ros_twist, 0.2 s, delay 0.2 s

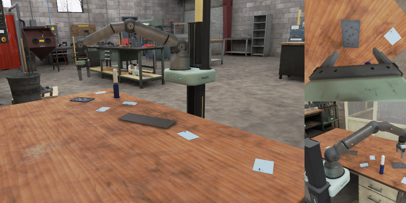R 640 -344 924, -1 0 -100, -77 -64 0, 110. Base. Camera 1327 1376 1209, -58 -78 -26, -80 60 -3

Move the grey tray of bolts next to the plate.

twist: {linear: {x: 0.049, y: -0.010, z: -0.134}, angular: {x: -0.01, y: -0.02, z: -0.20}}
gripper: {position: 0.110}
cmd_vel: {linear: {x: 0.000, y: 0.000}, angular: {z: 0.00}}
